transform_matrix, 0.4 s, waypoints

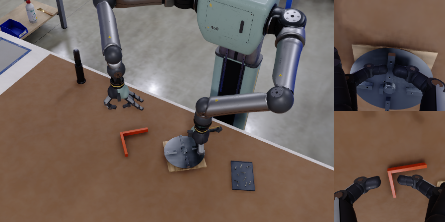R 480 -333 132, -1 0 -100, -62 78 0, 26, tips 0 -23 129, 23 103 129, 0 21 130, -23 97 134. L 433 47 36, -7 -6 -100, 77 63 -9, 6, tips 0 14 129, 23 -92 138, 0 -10 131, -23 -90 139. Base. Camera 1501 451 1477, -60 -32 -73, -49 87 2
right matrix: -0.784 -0.621 -0.005 0.480 -0.621 0.784 0.000 -0.333 0.004 0.003 -1.000 0.132; gripper: 0.026; thumb: 0.000 -0.023 0.129; index: 0.023 0.103 0.129; middle: 0.000 0.021 0.130; ring: -0.023 0.097 0.134
left matrix: -0.628 0.775 -0.072 0.433 0.778 0.625 -0.061 0.047 -0.002 -0.094 -0.996 0.036; gripper: 0.006; thumb: 0.000 0.014 0.129; index: 0.023 -0.092 0.138; middle: 0.000 -0.010 0.131; ring: -0.023 -0.090 0.139
base: 0.000 0.000 0.000

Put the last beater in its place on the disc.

right matrix: -0.784 -0.621 -0.005 0.480 -0.621 0.784 0.000 -0.333 0.004 0.004 -1.000 0.132; middle: 0.000 0.020 0.130; ring: -0.023 0.102 0.129
left matrix: -0.628 0.775 -0.072 0.433 0.778 0.625 -0.061 0.048 -0.003 -0.094 -0.996 0.034; gripper: 0.000; thumb: 0.000 0.012 0.127; index: 0.023 -0.094 0.137; middle: 0.000 -0.005 0.128; ring: -0.023 -0.094 0.136
